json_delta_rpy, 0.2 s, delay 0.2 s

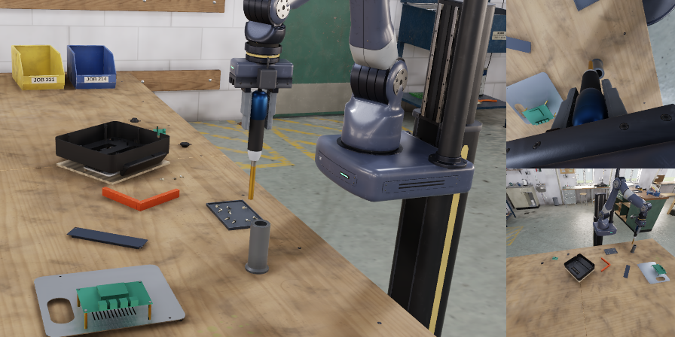R 473 222 291, 0 -1 -100, -99 11 0, 34. Base. Camera 1024 1420 664, -39 -86 -33, -92 39 8

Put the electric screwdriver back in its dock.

{"arm": {"position": {"x": -0.9, "y": 13.2, "z": 0.7}, "rotation": {"roll": -0.1, "pitch": 0.0, "yaw": 1.7}, "grip": 0.00}}
